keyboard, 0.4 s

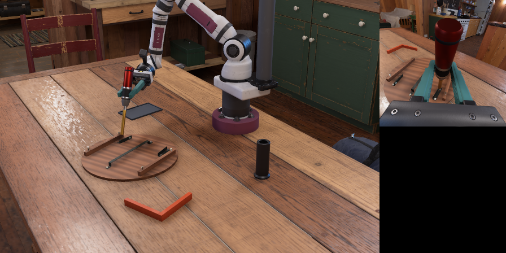R -225 586 1558, -33 17 -93, -94 -1 34, 30. Camera 1509, -1 41 91, 100 2 0

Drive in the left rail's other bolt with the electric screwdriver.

> d3 r10 s18 i13 e1 l5 x30
